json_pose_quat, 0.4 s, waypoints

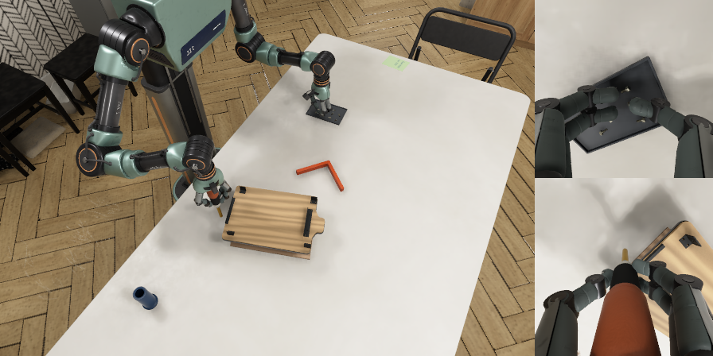R 368 -361 160, 0 0 -100, 43 90 0, 19, tips 0 -19 145, 12 17 146, -12 17 146. L 423 259 19, 0 0 -100, -89 46 0, 11, tips 0 14 130, 12 -13 131, -12 -13 131. Base. Camera 828 -720 1088, -32 45 -83, 86 52 -5
{"right": {"position": [0.368, -0.361, 0.160], "rotation": [0.001, -0.222, -0.975, 0.000], "gripper": 0.019, "thumb": [0.000, -0.019, 0.145], "index": [0.012, 0.017, 0.146], "middle": [-0.012, 0.017, 0.146]}, "left": {"position": [0.423, 0.259, 0.019], "rotation": [0.000, -0.520, 0.854, 0.002], "gripper": 0.011, "thumb": [0.000, 0.014, 0.130], "index": [0.012, -0.013, 0.131], "middle": [-0.012, -0.013, 0.131]}, "base": [0.000, 0.000, 0.000]}

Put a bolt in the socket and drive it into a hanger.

{"right": {"position": [0.368, -0.361, 0.161], "gripper": 0.004, "thumb": [0.000, 0.014, 0.128], "index": [0.012, -0.009, 0.135], "middle": [-0.012, -0.010, 0.132]}, "left": {"position": [0.422, 0.259, 0.003], "rotation": [0.001, -0.520, 0.854, 0.001], "middle": [-0.012, -0.014, 0.131]}}
